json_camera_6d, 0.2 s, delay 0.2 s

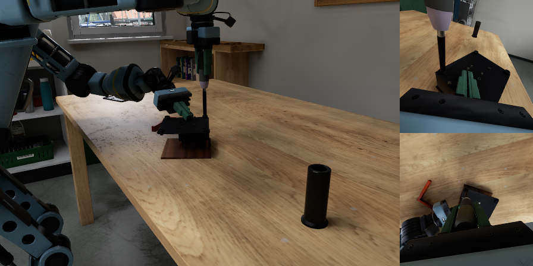R 11 -185 990, 3 95 32, 49 26 -83, 35. L -35 -52 1013, 53 59 -61, -83 20 -53, 2. Base. Camera 356, -2 -95 -31
{"right": {"position": [0.011, -0.185, 0.990], "rotation": [0.869, -0.181, 0.460, 0.493, 0.262, -0.830], "gripper": 0.035}, "left": {"position": [-0.035, -0.052, 1.013], "rotation": [0.195, -0.781, -0.593, -0.825, 0.196, -0.530], "gripper": 0.002}, "base": [0.000, 0.000, 0.000]}

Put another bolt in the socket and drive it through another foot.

{"right": {"position": [0.012, -0.192, 0.988], "rotation": [0.870, -0.182, 0.459, 0.492, 0.264, -0.829], "gripper": 0.000}, "left": {"position": [-0.034, -0.048, 1.015], "rotation": [0.202, -0.777, -0.596, -0.824, 0.194, -0.532], "gripper": 0.000}, "base": [0.000, 0.000, 0.000]}
